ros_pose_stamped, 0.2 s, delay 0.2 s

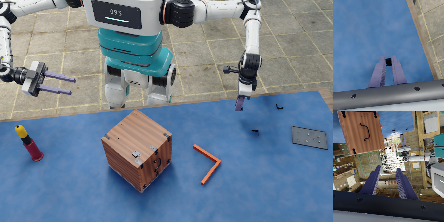R 411 -106 268, -12 99 -10, -94 -8 33, 42. L 161 546 96, 0 0 -100, -99 -12 0, 17. Base. Camera 1058 482 1091, -60 -18 -78, -29 96 1
right_pose: {position: {x: 0.4109, y: -0.1058, z: 0.2683}, orientation: {x: -0.463, y: 0.578, z: 0.570, w: 0.355}}
right_gripper: {position: 0.0419}
left_pose: {position: {x: 0.1612, y: 0.5463, z: 0.0960}, orientation: {x: 0.750, y: -0.662, z: -0.001, w: 0.001}}
left_gripper: {position: 0.0169}
base: {forward: 0.0000, left: 0.0000, turn_left: 0.000}

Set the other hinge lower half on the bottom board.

right_pose: {position: {x: 0.4108, y: -0.1057, z: 0.2680}, orientation: {x: -0.463, y: 0.578, z: 0.570, w: 0.355}}
left_pose: {position: {x: 0.2187, y: 0.4875, z: 0.1442}, orientation: {x: 0.797, y: -0.604, z: 0.001, w: 0.003}}
left_gripper: {position: 0.0000}
